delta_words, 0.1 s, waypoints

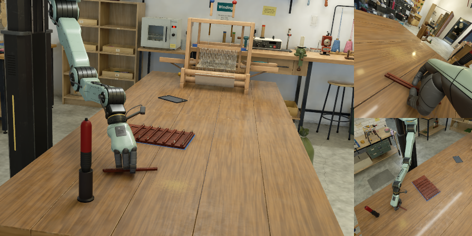R -117 565 1281, 13 99 4, 25 0 -97, 0, tips 22 43 128, 25 70 130, 8 54 76, -14 51 67. Base. Camera 566, 2 28 96, 100 -7 0

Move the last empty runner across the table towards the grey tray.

R up 8 tipleft 1t501506498i501494497m500500500r500499501 B501500500
